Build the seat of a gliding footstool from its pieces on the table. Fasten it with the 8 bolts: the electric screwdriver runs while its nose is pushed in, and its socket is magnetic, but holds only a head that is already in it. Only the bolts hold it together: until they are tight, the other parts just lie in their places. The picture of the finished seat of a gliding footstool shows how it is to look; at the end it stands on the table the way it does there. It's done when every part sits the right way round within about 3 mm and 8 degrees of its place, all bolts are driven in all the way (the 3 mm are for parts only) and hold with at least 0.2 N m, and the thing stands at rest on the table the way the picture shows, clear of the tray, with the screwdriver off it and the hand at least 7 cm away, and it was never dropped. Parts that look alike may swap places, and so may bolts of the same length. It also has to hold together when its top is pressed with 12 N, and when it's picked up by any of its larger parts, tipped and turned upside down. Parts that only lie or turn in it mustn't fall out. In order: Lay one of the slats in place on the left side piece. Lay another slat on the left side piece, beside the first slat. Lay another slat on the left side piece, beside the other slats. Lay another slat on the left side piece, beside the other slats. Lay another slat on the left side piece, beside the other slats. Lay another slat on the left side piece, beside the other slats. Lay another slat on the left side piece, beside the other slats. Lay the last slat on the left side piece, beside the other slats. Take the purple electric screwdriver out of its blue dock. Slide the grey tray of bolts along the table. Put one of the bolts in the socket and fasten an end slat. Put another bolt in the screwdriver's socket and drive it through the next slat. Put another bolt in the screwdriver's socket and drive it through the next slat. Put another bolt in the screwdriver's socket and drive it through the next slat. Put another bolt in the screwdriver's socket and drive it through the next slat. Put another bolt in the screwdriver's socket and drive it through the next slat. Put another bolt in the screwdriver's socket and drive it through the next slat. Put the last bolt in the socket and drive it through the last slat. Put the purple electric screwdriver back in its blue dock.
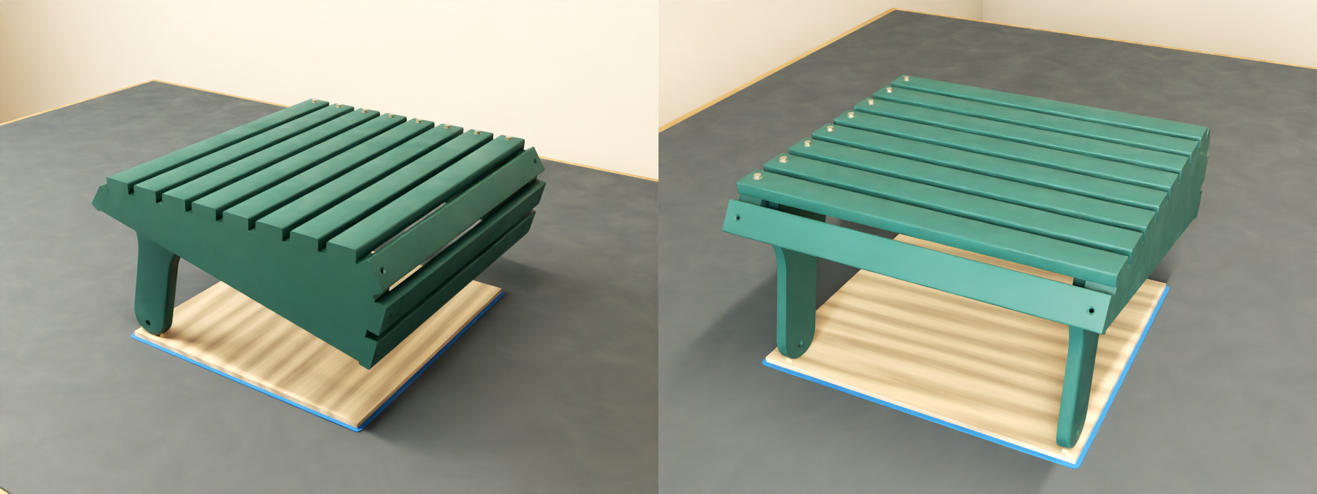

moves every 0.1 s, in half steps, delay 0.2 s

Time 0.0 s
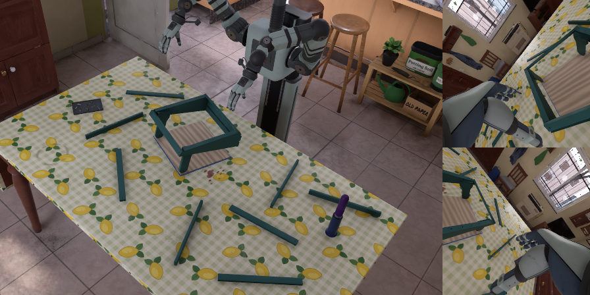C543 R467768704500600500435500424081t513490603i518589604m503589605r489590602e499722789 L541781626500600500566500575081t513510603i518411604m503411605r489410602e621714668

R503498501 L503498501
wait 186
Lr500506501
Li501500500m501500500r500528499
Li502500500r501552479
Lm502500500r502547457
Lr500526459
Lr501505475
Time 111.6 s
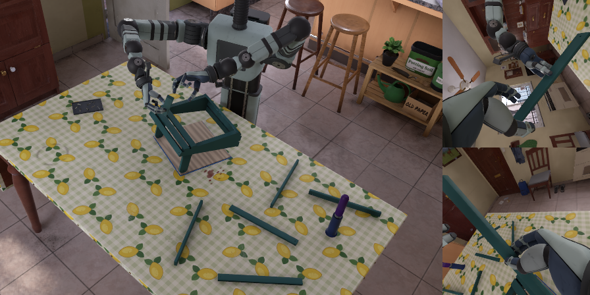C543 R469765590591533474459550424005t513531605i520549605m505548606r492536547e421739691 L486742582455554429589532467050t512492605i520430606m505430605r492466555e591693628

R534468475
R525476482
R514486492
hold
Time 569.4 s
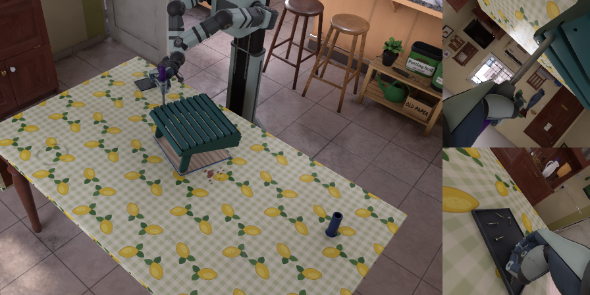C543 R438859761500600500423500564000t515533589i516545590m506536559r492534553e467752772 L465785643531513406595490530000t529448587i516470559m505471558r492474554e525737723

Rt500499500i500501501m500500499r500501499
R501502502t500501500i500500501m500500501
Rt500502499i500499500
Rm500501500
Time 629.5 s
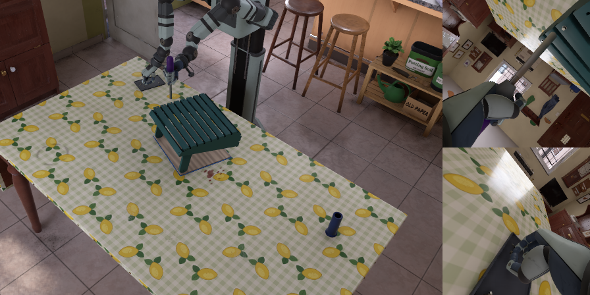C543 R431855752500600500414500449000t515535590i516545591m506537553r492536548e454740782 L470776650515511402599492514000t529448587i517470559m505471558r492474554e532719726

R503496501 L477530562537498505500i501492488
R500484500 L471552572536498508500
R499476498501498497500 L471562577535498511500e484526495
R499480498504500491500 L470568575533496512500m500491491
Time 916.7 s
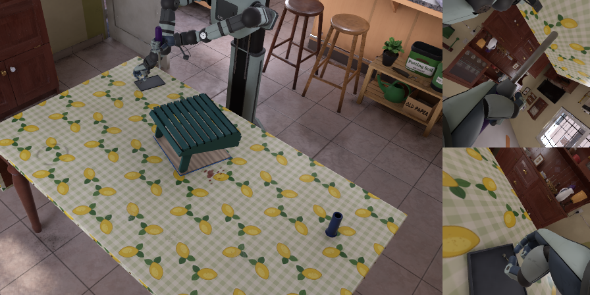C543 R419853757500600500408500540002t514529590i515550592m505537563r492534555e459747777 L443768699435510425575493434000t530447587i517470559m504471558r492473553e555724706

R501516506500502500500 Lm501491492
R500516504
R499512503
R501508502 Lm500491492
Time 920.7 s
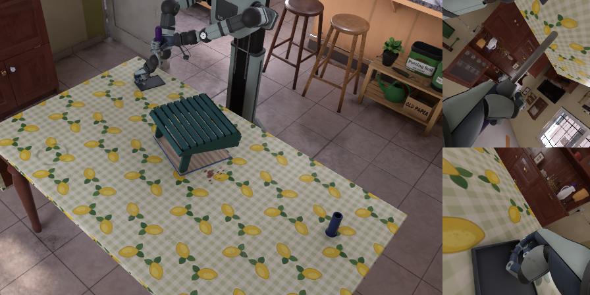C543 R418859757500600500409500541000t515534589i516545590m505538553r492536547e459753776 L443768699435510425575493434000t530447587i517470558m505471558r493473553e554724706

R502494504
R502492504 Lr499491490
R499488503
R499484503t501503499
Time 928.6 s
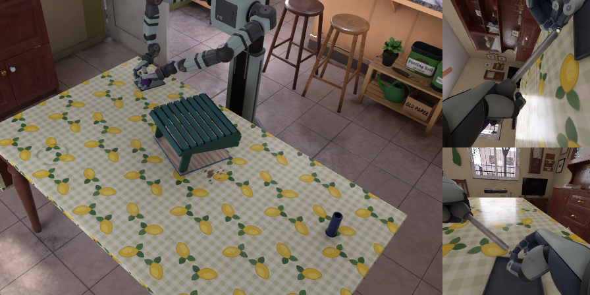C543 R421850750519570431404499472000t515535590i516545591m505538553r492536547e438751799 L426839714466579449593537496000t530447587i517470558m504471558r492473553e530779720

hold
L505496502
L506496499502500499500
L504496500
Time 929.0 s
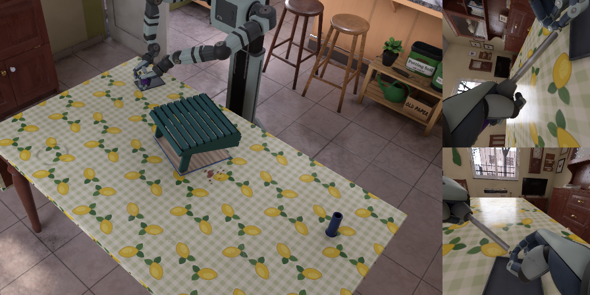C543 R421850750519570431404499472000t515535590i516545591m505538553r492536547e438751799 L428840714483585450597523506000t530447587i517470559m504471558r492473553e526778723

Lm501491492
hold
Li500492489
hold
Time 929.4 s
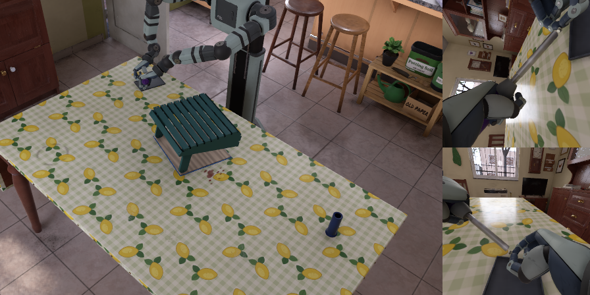C543 R421850750519570431404499472000t515535590i516545591m505538553r492536547e438751799 L428840714484585450597522507000t530447587i517470559m505471558r492473553e526778723

hold
Lm500491492
hold
hold
hold
Li501492489
hold
hold
Lm499491492
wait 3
Li502492490r499492490
hold
hold
Lm501491492
Ri504484487
Rt503514492
hold
hold
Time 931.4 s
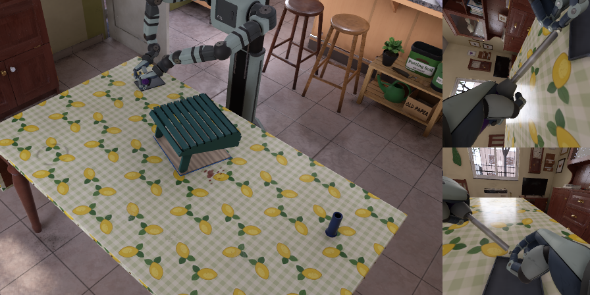C543 R421850750519570431404499472000t515535590i516544591m505538553r492536547e438751799 L428840714484585450597522507000t530447587i517470559m505471558r492473553e526778723

Li501492489
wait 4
Lm499491492
hold
hold
Li500492490
hold
hold
Ri504484486
hold
Lm501491492
Li501492489
hold
hold
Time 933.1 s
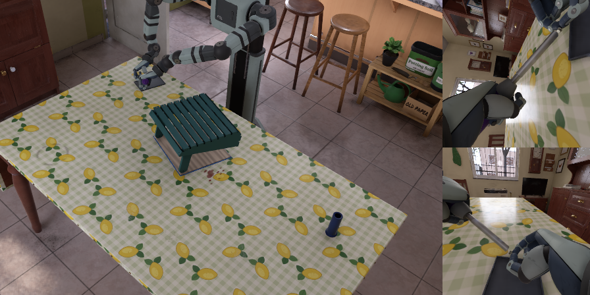C543 R421850750519570431404499472000t515535590i516544592m505538553r492536547e438751799 L428840714484585450597522507000t529447587i516470558m505471558r492473553e526778723

hold
Li502492490r500491490
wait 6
Li501492489m499491493
hold
hold
R503498501502498499500
R500496500505496493500 Lm500491492r499492490
R499494498509494486500
R499494498506494490500
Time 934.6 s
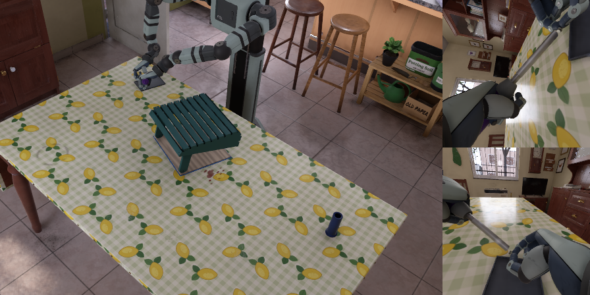C543 R421850750520570432404500472000t515535590i516544592m505538553r492536547e438751799 L428840714484585450597522507000t530447587i517470559m504471558r493473554e526778723

R501494497
R504496498 Li500492489
R505494497
hold
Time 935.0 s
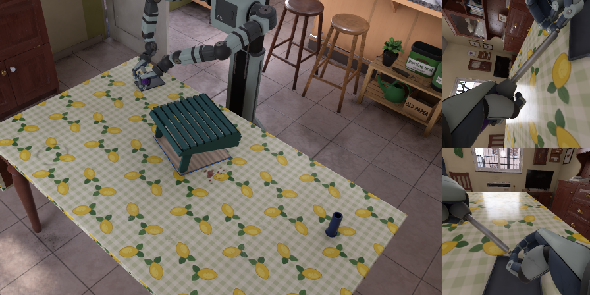C543 R420849750527571435405507468000t515535590i516544592m505538553r492536547e437748799 L428840714484585450597522507000t530447587i517470558m504471558r492473553e526778723

R504496498
Lm501491492
R504496500
R504496500 Li501492489
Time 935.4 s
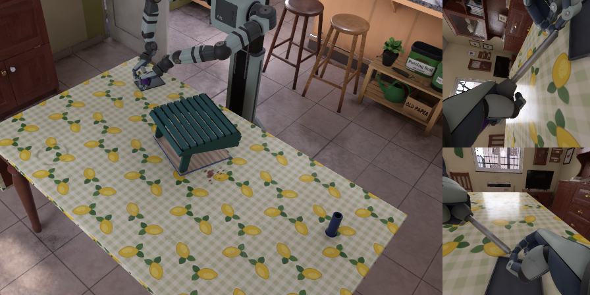C543 R421849749527571435405507468000t515535590i516544592m505538553r492536547e438748799 L428840714484585450597522507000t529447587i516470558m504471558r492473553e526778723

R504496498
hold
Lm500491492
hold
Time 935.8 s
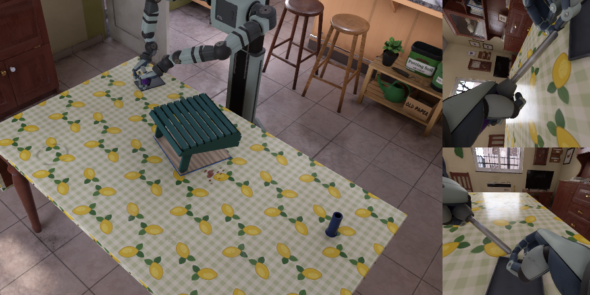C543 R421848749527571435405507468000t515535590i516544592m505538553r492536547e438747799 L428840714484585450597522507000t529447587i516470558m505471558r492473553e526778723

hold
Li502492490
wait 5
Lm499491492
R503498501501498497500
R503498501503496494500 Li501492489
R503498501504494491500t502513492
R503498501503492489500i504484485
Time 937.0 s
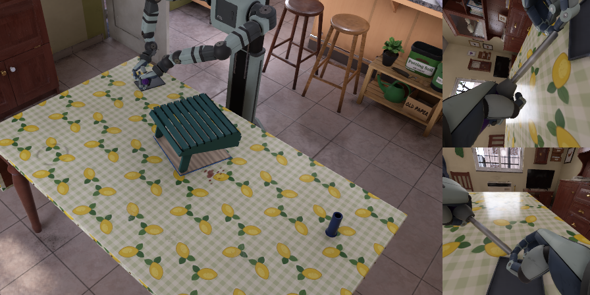C543 R421849749529571436406508467000t515535590i516544592m505538553r492536547e438747799 L428840714484585450597522507000t530447587i517470559m504471558r492473553e526778723

R503498501501494490500
hold
R503498501499502503500
R504498500498508513500 Lm501491492
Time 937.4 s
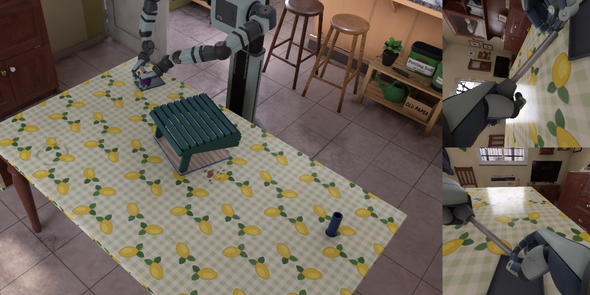C543 R421849749536570439408515464000t515535590i516544591m505538553r492536547e437746800 L428840714484585450597522507000t530447587i517470558m504471558r492473553e526778723

R504498500495514521500
R507498501492516527500
R505498502494514522500 Li501492490
R504496500t502513493
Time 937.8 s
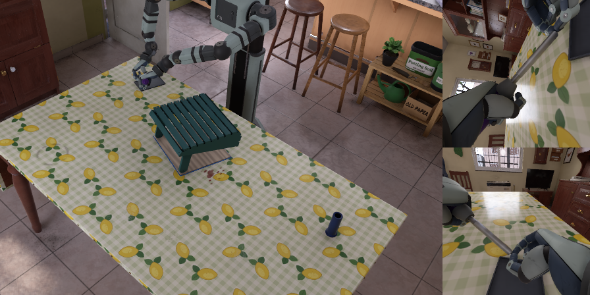C543 R421849749524572435405505470000t515535590i516544591m505538553r492536547e438747799 L428840714484585450597522507000t530447587i517470558m505471558r492473553e526778723

R502496499501498497500
R502496499504490486500
R500498500505488484500
hold
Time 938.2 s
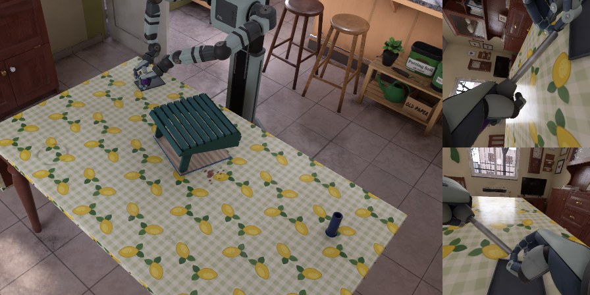C543 R421848749519572433404500472000t515535590i516544591m505538553r492536547e438748798 L428840714484585450597522507000t530447587i517470558m505471558r492473553e527778723

R503498501501498497500
R504496500
Lm499491493
hold
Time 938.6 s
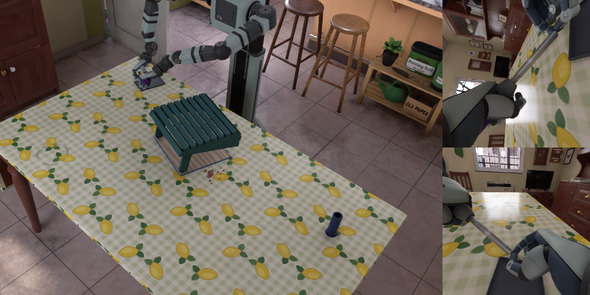C543 R421848749527572436405507468000t515535590i516544591m505538553r492536547e438747799 L428840714484585450597522507000t530447587i517470559m505471558r492473553e526778723

Li500492490
hold
hold
hold
hold
Lm501491492
Li501492490
hold
hold
hold
Li502492490
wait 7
R504500500t501509496i503488490
Rt501503499i501496498 Li501492489
Rt500499500i500501500 Lm499491492
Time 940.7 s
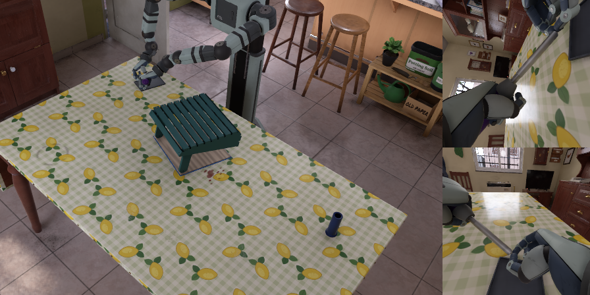C543 R421848749527572436405507468000t515535590i516544591m505538553r492536547e438747799 L428840714484585450597522507000t530447587i517470559m505471558r492473554e527778723

hold
Rt500498500i500501500
R503498501t500498500i500502500 Lm500491492
Rt500496500i499504500
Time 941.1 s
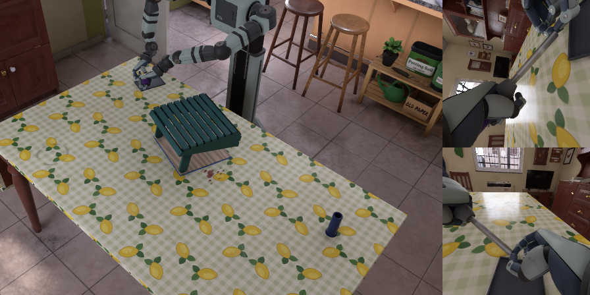C543 R421849748527572435405507468000t515534590i516545592m505538553r492536547e438747799 L428840714484585450597522506000t530447587i517470558m504471558r492473553e526778723

Ri499505500
Rt500497500m500500501r500500501
Rt500498500m500499505r500499504
Rm500500505
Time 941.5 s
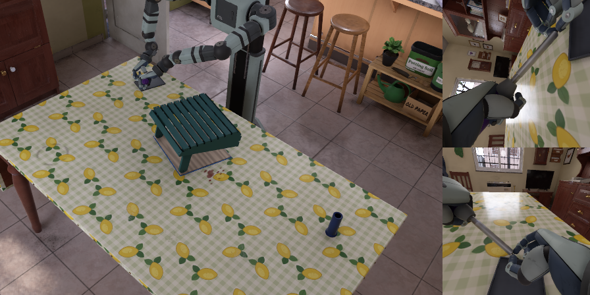C543 R421849748527572436405507468000t515531590i515549591m505538553r492536547e438747799 L428840714484585450597522507000t530447587i517470558m504471558r492473553e526778723

Rt500499500m500500505r500499504
Rm500500505r500499504
Rm500499503r500499504
Rm500499503r500499503 Lm501491492
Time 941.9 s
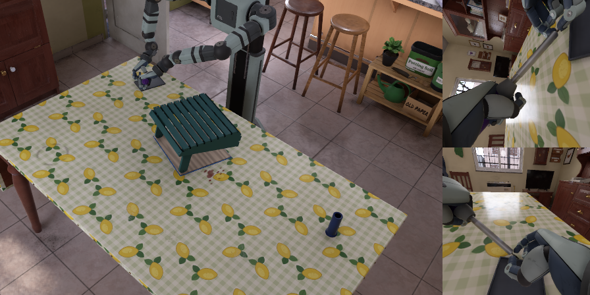C543 R421849748527572436405507468003t515529590i515551592m505537557r492535550e438747799 L428840714484585450597522507000t530447587i517470558m504471558r492473553e526778723

Rm500500502
Li500492490
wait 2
Lm500491492
hold
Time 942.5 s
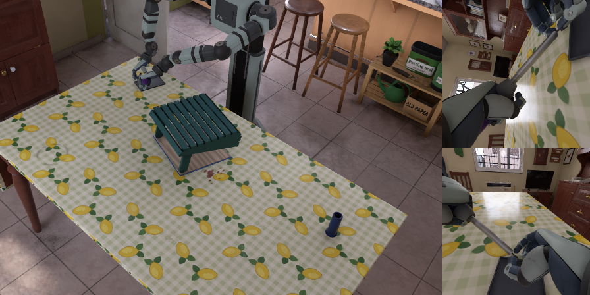C543 R421849748527572436405507468003t515528590i515551592m505537562r492534555e438747799 L428840714484585450597522507000t529447587i516470558m505471558r492473553e526778723

hold
Li501492489
hold
hold
hold
hold
Lm499491492
Li502492490
hold
hold
Lm500491492
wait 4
Li501492489
hold
Lm501491492
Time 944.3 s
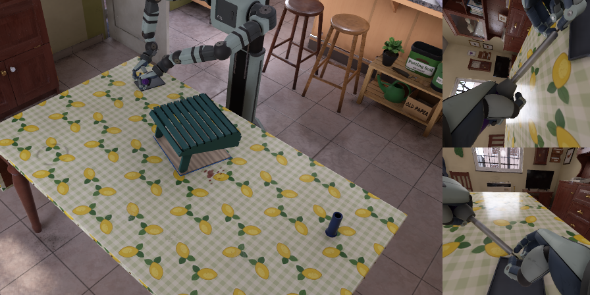C543 R421849748527572436405507468003t515528590i515551592m505537562r492534555e438747799 L428840714484585450597522507000t530447587i517470558m504471558r492473553e526778723

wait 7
Lm499491492
Li500492490
hold
hold
L506492494
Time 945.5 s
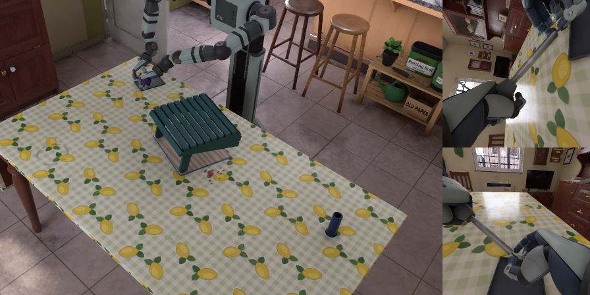C543 R421849748527572436405507468003t515528590i515551592m505537562r492534555e438747799 L428840714484585450597522507000t529447587i516470559m504471558r492473553e526778723

L509482484
R498492505 L516472471496502502500
R495480516 L520466465493502504500i501492489
R491464525 L524462460483504507500m501491492
R488448532 L527458465473508510500
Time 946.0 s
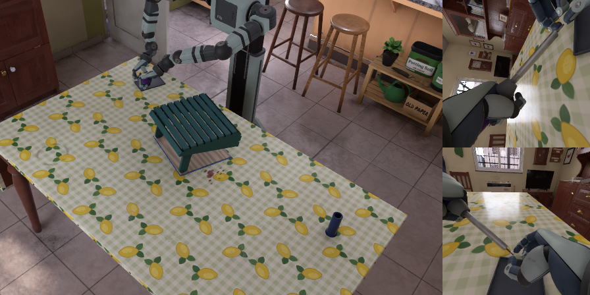C543 R421848749527572436405507468003t515528590i515551592m505537562r492534555e438747799 L429837711483585449597523506000t529447587i516470559m504471558r492473553e528776720

R485430531 L532456467469512510500
R482412526 L535454468469514510500e533466464
R478402519 L539446463468514508500i502492490
R476398515 L547440461468516508500
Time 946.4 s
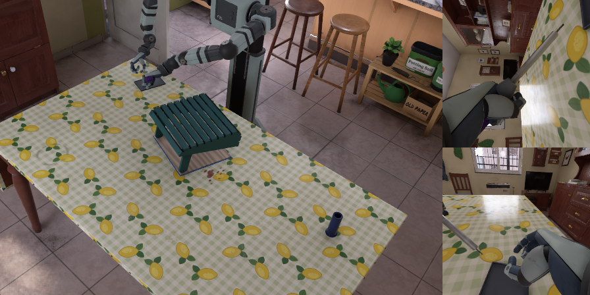C543 R418840754527572436405507469003t515528590i515551592m505537562r492534555e437737804 L433830704477576439596528498000t529447587i516470558m505471558r492473553e534770712

R478400514 L551434459468518508500
R479406511e532430521 L555432459469518505500e549440469
R481416510 L558428460470520503500
R486426508 L562428460471522502500m499491492
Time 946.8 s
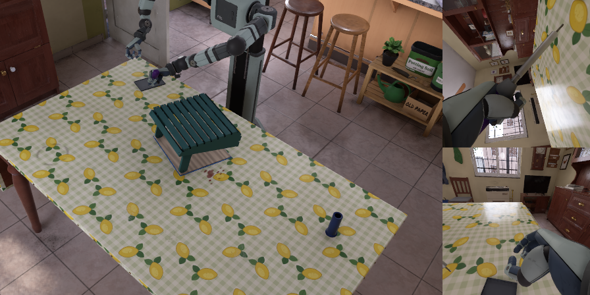C543 R413818758527572435405507468003t515528590i515551592m505537562r492534555e441719811 L442817694463556426592532478000t530447587i517470559m505471558r492473553e542758705

R490440507 L565428460474522503500
R492450507 L569428463474524503500e576450482
R494466506 L572430468475526500500i501492489
L572432470475528500500
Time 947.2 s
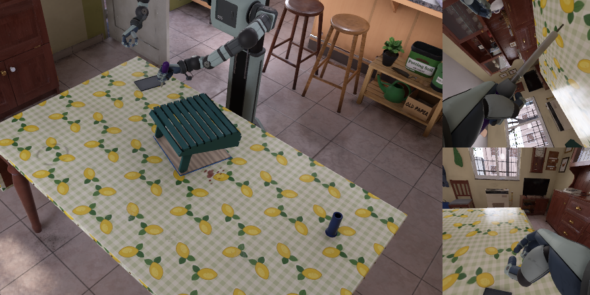C543 R409803759527572436405507468003t515528590i515551592m505537562r492534555e448708815 L454801686451539422587526458000t530447587i517470559m504471558r492473553e555745699

R501494502 L570434474477530499500
L571442475478530498500
L568448479481530499500
L567452480483532498500
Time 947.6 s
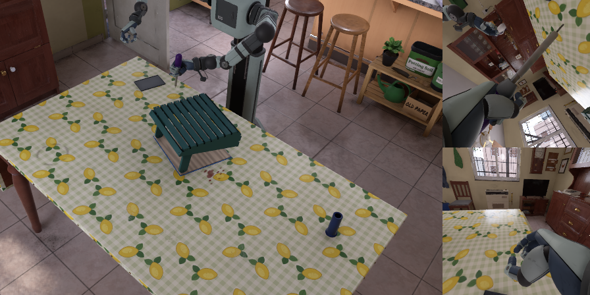C543 R408798760527572436405507468003t515528590i515551592m505537562r492534555e450706817 L468787679436524427577517438000t530447587i517470558m504471558r492473553e573735698

L562456480483534498500e563490507
L559462482485534497500
L554472487487534498500
L548476492487534498500m501491492
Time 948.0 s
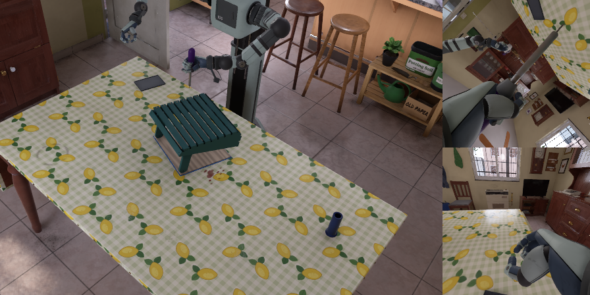C543 R408798760527572436405507468003t515528590i515551592m505537562r492534555e450705817 L482777675421515441560506421000t530447587i517470558m504471558r492473553e589730699

L542482493489534497500
L534488495492534498500
L528496496495532498500i500492490
L521502498495530498500
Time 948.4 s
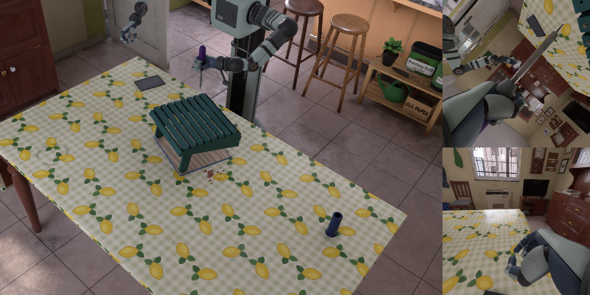C543 R408798760527572436405507468003t515528590i515551592m505537562r492534555e450706816 L492772674409511460540498408000t530447587i517470558m505471558r492473553e596731700

L515508499496524500500
L509516500497518499500
L505520502499510498500
L502522504m499491493
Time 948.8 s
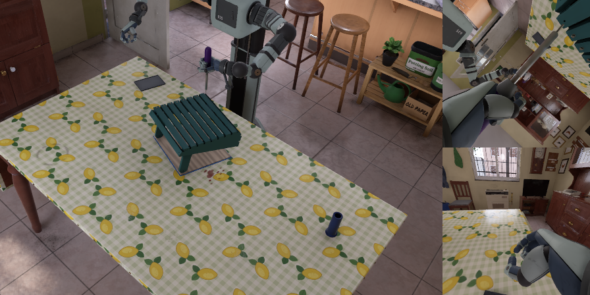C543 R408798760527572436405507468003t515528590i515551592m505537562r492534555e450705816 L496772673403510478521493402000t529447587i516470558m505471558r492473553e594737698

L502516504i501492490
L500508504500500500500
hold
hold
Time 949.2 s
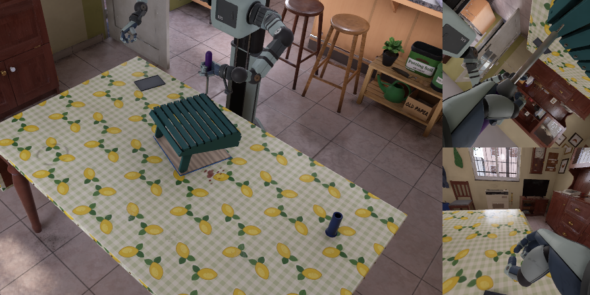C543 R408798760527572436405507468003t515528590i515551592m505537562r492534555e450705817 L497777673402510484515493401000t529447587i516470559m504471558r492473553e592741697

L502496504
hold
hold
Li502492489
Lm501491492
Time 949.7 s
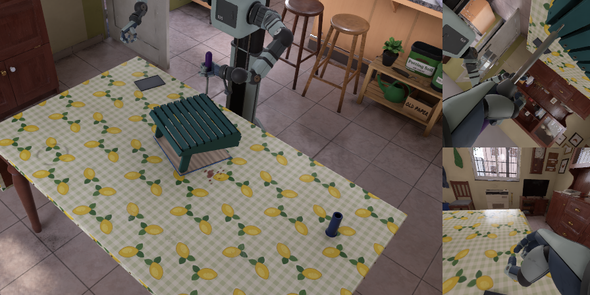C543 R408798760527572436405507468003t515528590i515551592m505537562r492534555e450705817 L497777673402510485515493401000t529447587i516470558m504471558r492473553e592741697

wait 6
Lm499491492
hold
Li501492490
hold
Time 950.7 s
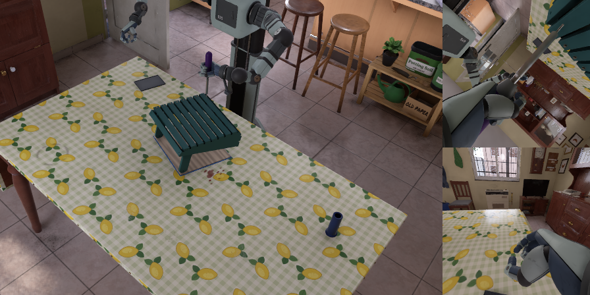C543 R408798760527572436405507468003t515528590i515551592m505537562r492534555e450705816 L497777673402510484515493401000t530447587i517470558m505471558r492473553e592741697

hold
hold
hold
hold
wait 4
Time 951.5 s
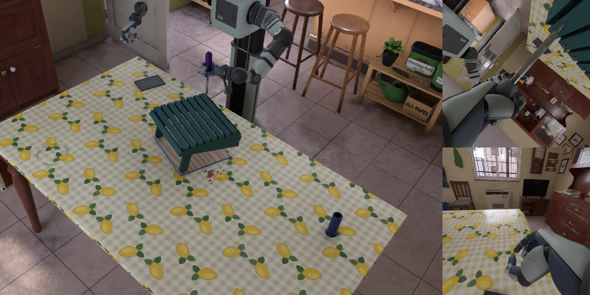C543 R408798760527572436405507468003t515528590i515551592m505537562r492534555e450705816 L497777673402510484515493401000t530447587i517470558m504471558r492473553e592741697

hold
Li500492489
Lm501491492
hold
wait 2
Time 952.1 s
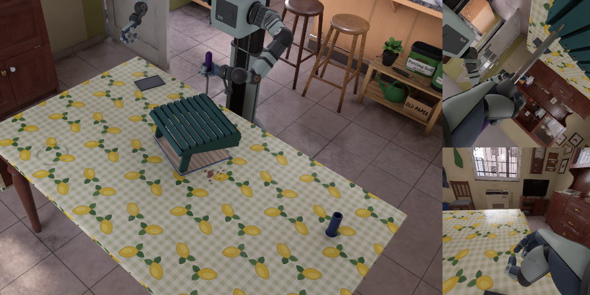C543 R408798760527572436405507468003t515528590i515551592m505537562r492534555e450705816 L497777673402510484515493401000t529447587i516470558m505471558r492473553e592741697

L497496506i501492490
L494498510
L493498513
L493498513m499491492
L492496511
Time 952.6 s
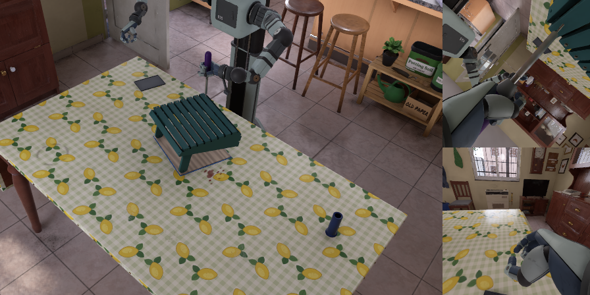C543 R408798760527572436405507468003t515528590i515551592m505537562r492534555e450705816 L496777674402510484515493401000t529447587i516470558m505471558r492473553e592741697

L492498511
L494498510
L495498512
L493498513i502492490
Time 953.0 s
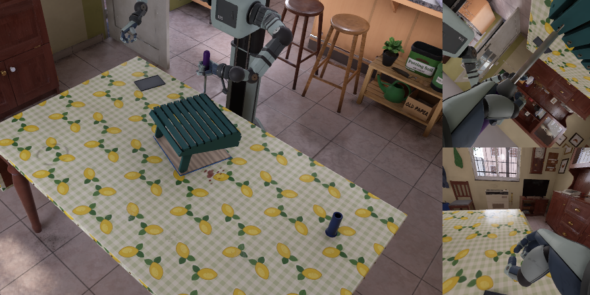C543 R408798760527572436405507468003t515528590i515551592m505537562r492534555e450705816 L494777676402509484515493401000t529447587i516470558m504471558r492473553e591740697

L492498511m500491493
L494498510
L496498509
L498498508
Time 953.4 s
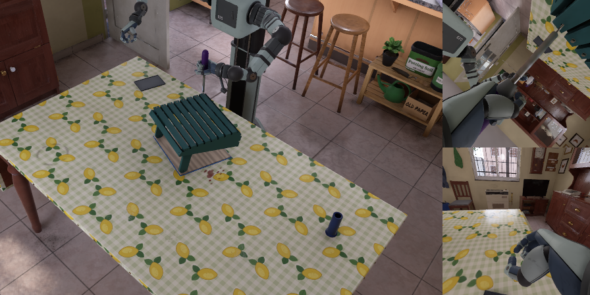C543 R408798760527572436405507468003t515528590i515551592m505537562r492534555e450705816 L493777677402510484515493401000t530447587i517470559m504471558r492473553e590739697

L499498507
L501500506
hold
L500500504i501492489
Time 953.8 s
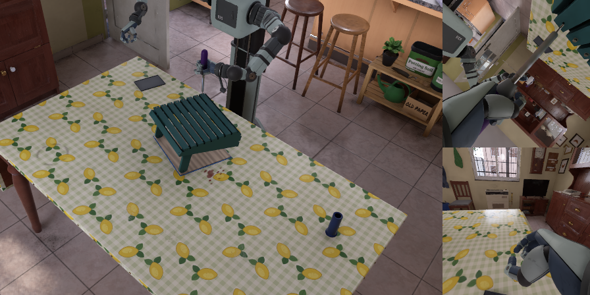C543 R408798760527572436405507468003t515528590i515551592m505537562r492534555e450705816 L492778678402510484515493401000t530447587i517470559m504471558r492473553e589738697

hold
L500498504m501491492
L500498504
L498498505
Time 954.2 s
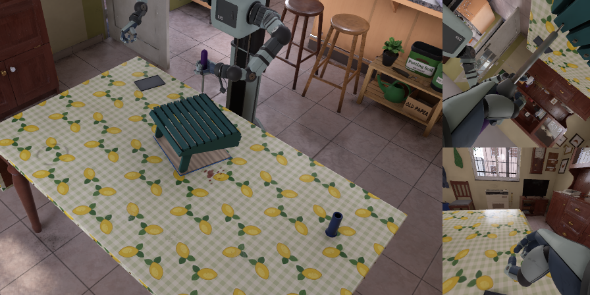C543 R408798760527572436405507468003t515528590i515551592m505537562r492534555e450705816 L492778678402510484515493401000t530447587i517470558m504471558r492473553e589739697

Lm500491492
L500500504
hold
L500500504
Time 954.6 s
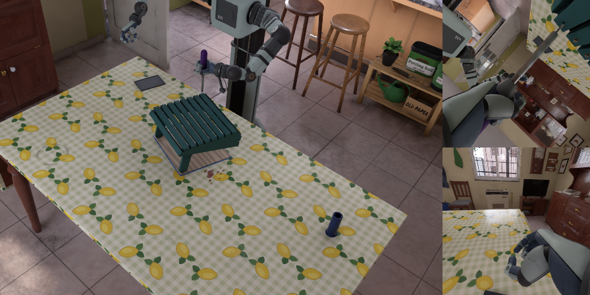C543 R408798760527572436405507468003t515528590i515551592m505537562r492534555e450705816 L491778679402509484515493401000t530447587i517470558m505471558r492473553e589738697

hold
L502502504
Lm499491492
L501498502i501492490
